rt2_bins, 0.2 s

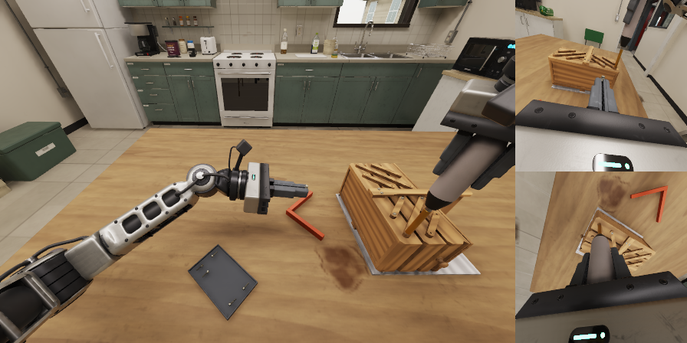R 352 -302 308, 9 -9 -99, 71 70 0, 35. L 416 -86 202, 0 -99 -12, -100 0 0, 2. Base. Camera 125 2 486, 78 2 -62, 2 -100 0

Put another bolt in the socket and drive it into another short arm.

0 128 128 128 128 128 128 195 128 128 128 128 128 128 255 128 128 128
